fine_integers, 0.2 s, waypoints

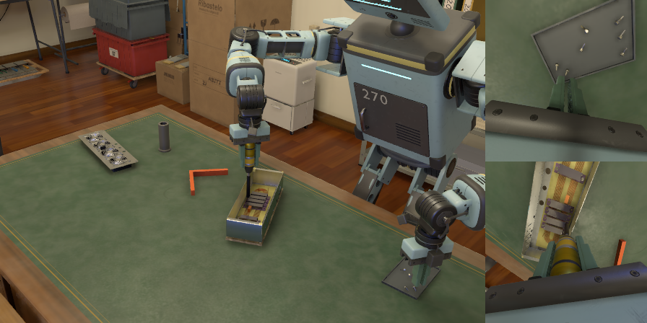R 541 -193 149, 2 3 -100, 89 -46 0, 32. L 521 381 41, 0 0 -100, -88 48 0, 7. Base. Camera 1550 775 918, -62 -62 -48, -71 70 2
54128,-19294,14899,-26689,-16200,-473,3240,52063,38144,4118,16030,-26979,-5,741,0,0,0

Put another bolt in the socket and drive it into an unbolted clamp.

53908,-19237,14899,-26729,-16213,-472,36,52058,38136,4122,16026,-26972,-12,870,-1,-18,-1
